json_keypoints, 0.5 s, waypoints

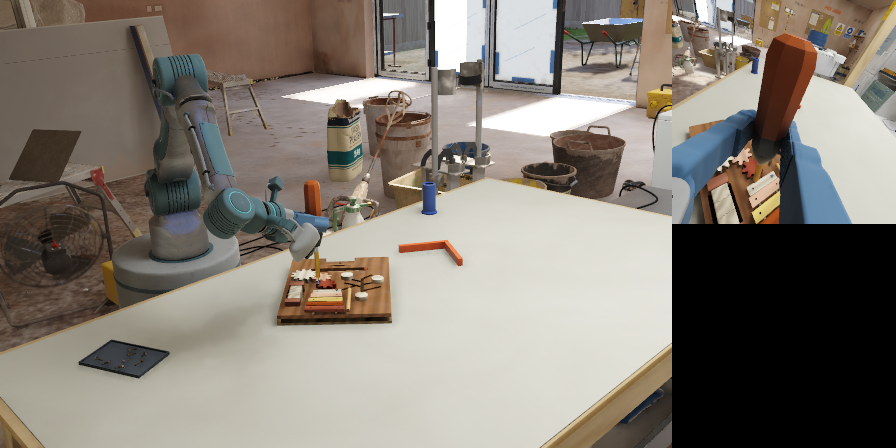R 564 53 194, -4 93 -35, 100 4 0, 33. Base. Camera 1688 -878 713, -71 62 -34, 67 74 -5
{"arm": {"points": [568.8, -59.1, 235.8, 537.3, 52.0, 193.5, 590.6, 54.3, 193.6]}, "base": [0.0, 0.0, 0.000]}

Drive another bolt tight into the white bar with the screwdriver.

{"arm": {"points": [568.9, -59.9, 229.3, 544.2, 51.6, 187.4, 583.7, 53.4, 187.5]}}
